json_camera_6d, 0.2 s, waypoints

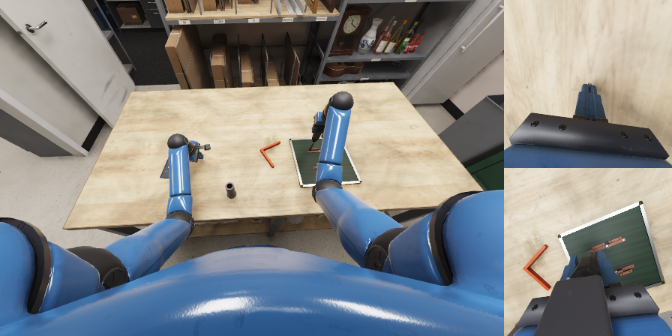R 320 -183 806, 4 20 98, 99 10 -6, 37. L -275 -61 892, 9 17 98, -9 98 -16, 2. Base. Camera 773, 0 -52 -86
{"right": {"position": [0.320, -0.183, 0.806], "rotation": [0.107, -0.975, 0.194, 0.993, 0.097, -0.062], "gripper": 0.037}, "left": {"position": [-0.275, -0.061, 0.892], "rotation": [0.991, 0.077, -0.107, -0.094, 0.982, -0.164], "gripper": 0.002}, "base": [0.000, 0.000, 0.000]}

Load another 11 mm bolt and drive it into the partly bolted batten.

{"right": {"position": [0.319, -0.181, 0.803], "rotation": [0.106, -0.976, 0.189, 0.993, 0.096, -0.063], "gripper": 0.027}, "left": {"position": [-0.223, -0.054, 0.889], "rotation": [0.979, 0.062, -0.194, -0.081, 0.992, -0.092], "gripper": 0.000}, "base": [0.000, 0.000, 0.000]}
